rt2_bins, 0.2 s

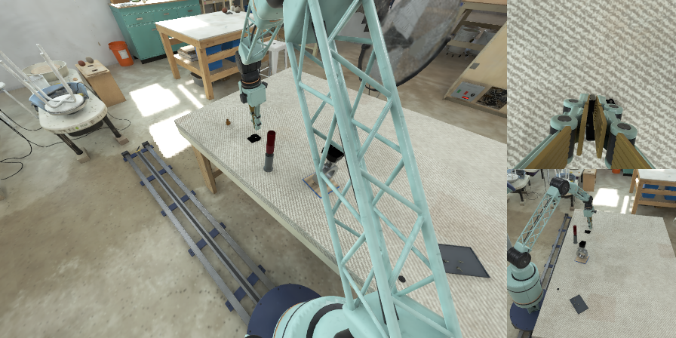R 864 380 72, 10 -10 -99, -75 -66 -1, 8. Base. Head 12 50. Camera 55 226 675, 63 13 -77, 21 -98 0

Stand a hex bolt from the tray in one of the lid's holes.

0 123 133 126 128 128 128 247 128 128 128 128 128
